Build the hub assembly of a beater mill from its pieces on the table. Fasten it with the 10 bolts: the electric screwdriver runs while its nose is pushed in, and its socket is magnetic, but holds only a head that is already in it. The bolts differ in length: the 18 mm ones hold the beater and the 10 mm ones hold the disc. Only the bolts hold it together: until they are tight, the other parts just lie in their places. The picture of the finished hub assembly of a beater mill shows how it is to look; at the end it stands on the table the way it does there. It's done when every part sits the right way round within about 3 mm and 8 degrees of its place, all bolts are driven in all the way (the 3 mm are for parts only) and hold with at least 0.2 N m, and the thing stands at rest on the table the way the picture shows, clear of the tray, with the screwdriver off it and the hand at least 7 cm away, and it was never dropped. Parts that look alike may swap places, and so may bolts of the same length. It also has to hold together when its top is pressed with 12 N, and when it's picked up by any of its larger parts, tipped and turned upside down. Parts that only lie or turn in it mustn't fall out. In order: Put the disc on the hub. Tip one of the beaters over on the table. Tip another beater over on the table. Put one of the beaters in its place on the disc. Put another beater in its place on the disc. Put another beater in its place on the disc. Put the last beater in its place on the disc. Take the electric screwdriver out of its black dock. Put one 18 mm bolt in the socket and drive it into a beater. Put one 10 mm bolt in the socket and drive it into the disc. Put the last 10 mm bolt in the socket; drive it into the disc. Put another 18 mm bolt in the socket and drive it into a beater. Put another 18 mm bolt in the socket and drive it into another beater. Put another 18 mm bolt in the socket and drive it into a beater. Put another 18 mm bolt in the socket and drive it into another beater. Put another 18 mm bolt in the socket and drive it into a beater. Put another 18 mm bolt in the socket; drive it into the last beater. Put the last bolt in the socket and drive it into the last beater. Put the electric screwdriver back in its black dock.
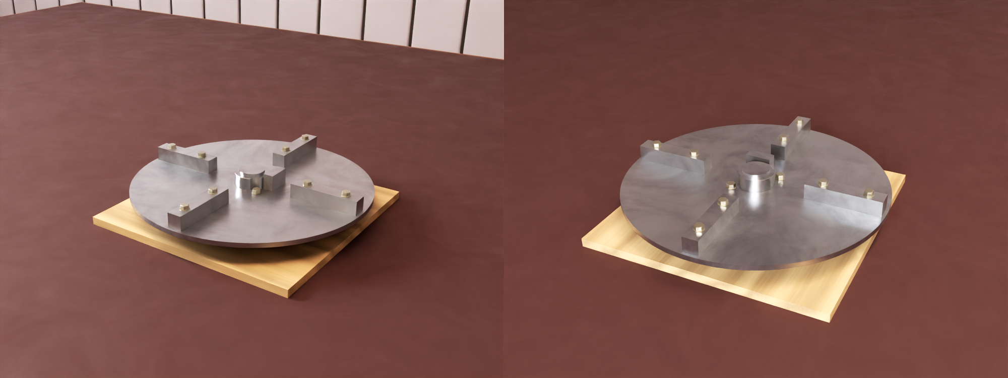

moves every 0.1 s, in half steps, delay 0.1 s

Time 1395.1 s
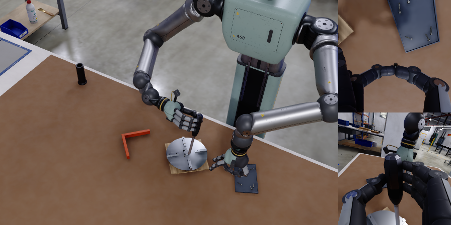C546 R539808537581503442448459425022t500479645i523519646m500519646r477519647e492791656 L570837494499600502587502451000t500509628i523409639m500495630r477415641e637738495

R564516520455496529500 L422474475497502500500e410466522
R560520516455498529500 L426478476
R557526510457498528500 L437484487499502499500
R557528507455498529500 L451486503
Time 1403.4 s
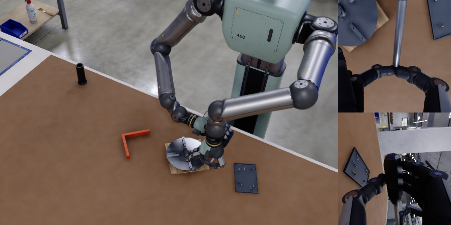C546 R570830536584500446501400501022t500478645i523519646m500519646r477518647e500798646 L550831499499600500586501450000t500509629i523409639m500495631r477415641e618730501

hold
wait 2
Le514586503
hold
hold
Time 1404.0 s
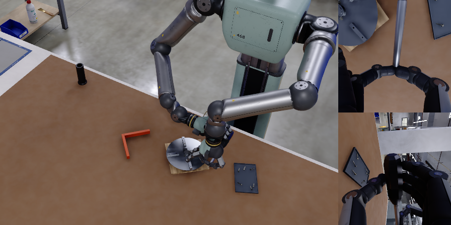C546 R569830536584500446501400502022t500478645i523519646m500519646r477518647e500798646 L549830500499600500586501450000t500509629i523409639m500495631r477415641e620740501

Li500498498m500503498r500499500
R499498499 Lt500498499i500497498r500497499
Rt500527487 Li500496497r500496498
L503500503t500499499i500495496m500502498r500496497
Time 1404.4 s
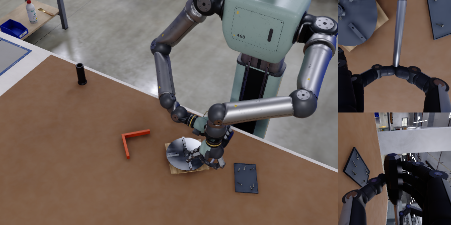C546 R570830536584500446501400501022t500478645i523519646m500519646r477518647e500798646 L550831499499600500586501450000t500509629i523409639m500495631r477413641e620741501

L499500499i500495496r500496497
L497500494m500502499r500496497
L494498489r500496498
L493498485i500496496r500497498
